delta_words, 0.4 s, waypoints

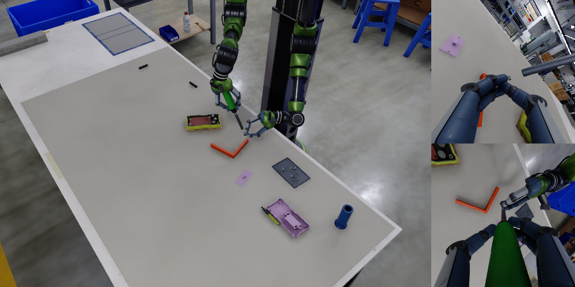R 68 988 1153, 40 90 -16, 92 -40 5, 19, tips 0 -18 145, 12 17 146, -12 20 146. L 139 1129 1134, -83 31 -47, -54 -66 52, 0, tips 0 0 143, 12 -1 145, -12 -1 145. Base. Camera 1995, 0 73 69, 100 0 0

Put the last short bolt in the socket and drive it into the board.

R right 4 down 13 near 1 close 15t500529485i500482492m500473488 L right 0 tipaway 0t500478485i500517490m500518490 B500500500
